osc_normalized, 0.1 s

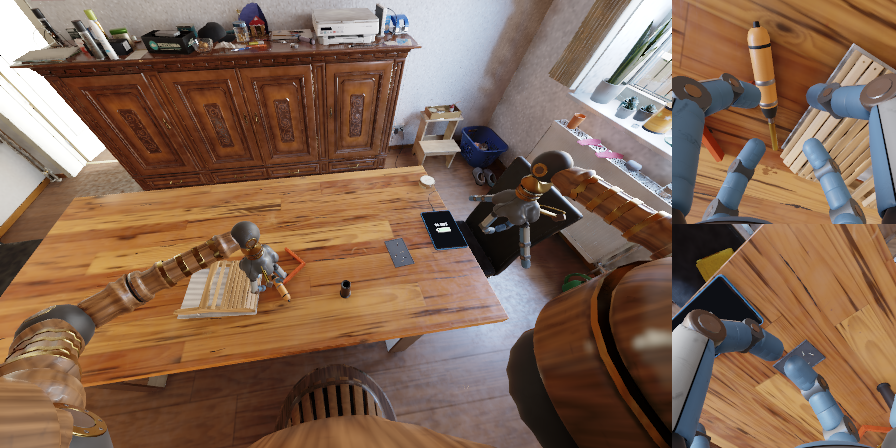R 517 -632 317, 1 -1 -100, -9 100 -1, 9, tips 0 -15 163, 146 0 158, 0 14 163, -146 0 158. L 545 194 137, -1 0 -100, -93 37 1, 64, tips 0 42 179, 42 0 179, 0 -42 179, -42 0 179. Base. Camera 110 -13 989, 61 -9 -79, -14 -99 0

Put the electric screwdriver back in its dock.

[0.000, 0.000, 0.000, 0.000, 0.000, 0.000, 0.91, 0.000, 0.000, 0.000, 0.000, 0.000, 0.000, 0.000, 0.000, 0.000, 0.000, 0.000, 0.000, 0.007, -0.048, -0.043, -0.011, 0.001, 0.020, 0.34, 0.000, 0.000, 0.000, 0.000, 0.000, 0.000, 0.000, 0.000, 0.000, 0.000, 0.000, 0.000, 0.000, 0.000, 0.000]
